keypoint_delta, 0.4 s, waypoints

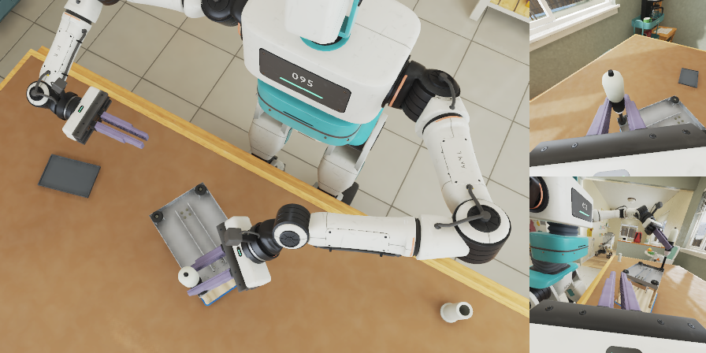R -291 1004 455, 91 9 -41, -41 0 -91, 12. L -140 935 117, -74 62 -28, -35 1 94, 29. Base. Camera 1220, 0 94 34, 100 0 0

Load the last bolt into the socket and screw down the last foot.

R500500499499500501500500501 L501506498504502492497502511
